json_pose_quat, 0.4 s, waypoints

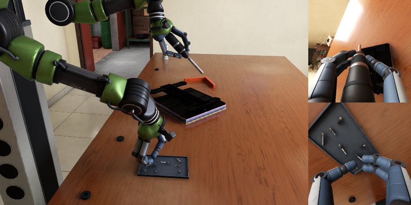R 349 -153 22, -5 -6 -100, -62 -78 8, 10, tips 0 -14 129, 12 13 130, -12 13 131. L 467 188 270, 69 -14 -71, -71 -32 -63, 20, tips 0 20 144, 12 -16 146, -12 -17 145. Base. Camera 378 -781 511, -2 90 -42, 100 2 -2
{"right": {"position": [0.349, -0.153, 0.022], "rotation": [0.038, 0.943, -0.331, -0.012], "gripper": 0.010, "thumb": [0.000, -0.014, 0.129], "index": [0.012, 0.013, 0.130], "middle": [-0.012, 0.013, 0.131]}, "left": {"position": [0.467, 0.188, 0.270], "rotation": [0.166, -0.737, 0.558, -0.345], "gripper": 0.020, "thumb": [0.000, 0.020, 0.144], "index": [0.012, -0.016, 0.146], "middle": [-0.012, -0.017, 0.145]}, "base": [0.000, 0.000, 0.000]}

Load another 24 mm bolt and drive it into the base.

{"right": {"position": [0.349, -0.152, 0.022], "rotation": [0.037, 0.943, -0.331, -0.012], "thumb": [0.000, -0.013, 0.129], "index": [0.012, 0.012, 0.130]}, "left": {"position": [0.462, 0.134, 0.296], "rotation": [0.150, -0.454, 0.789, -0.385], "gripper": 0.005, "thumb": [0.000, -0.010, 0.129], "index": [0.012, 0.005, 0.137], "middle": [-0.012, 0.009, 0.133]}, "base": [0.000, -0.001, 0.000]}
